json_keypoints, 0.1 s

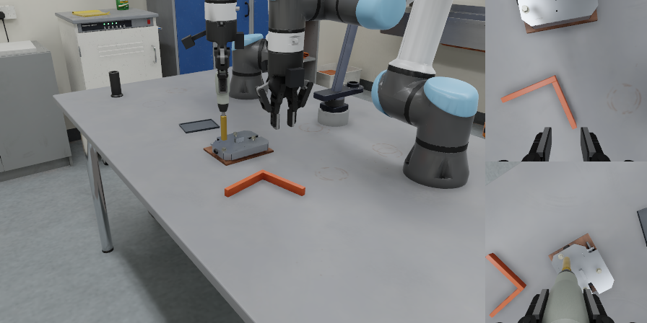R 444 39 214, 1 0 -100, -50 -86 -1, 37. L 408 241 171, 0 0 -100, -98 17 0, 31. Camera 982 944 498, -50 -75 -44, -83 55 -1
{"right": {"points": [443.1, 38.3, 333.8, 458.1, 63.2, 214.0, 429.6, 14.3, 213.7]}, "left": {"points": [408.3, 241.0, 291.4, 382.7, 245.9, 171.4, 433.4, 236.9, 171.3]}}

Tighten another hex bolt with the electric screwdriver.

{"right": {"points": [420.2, 12.2, 335.7, 432.6, 32.7, 215.7, 409.0, -7.9, 215.6]}, "left": {"points": [408.2, 241.1, 291.5, 382.5, 246.0, 171.5, 433.7, 237.0, 171.5]}}
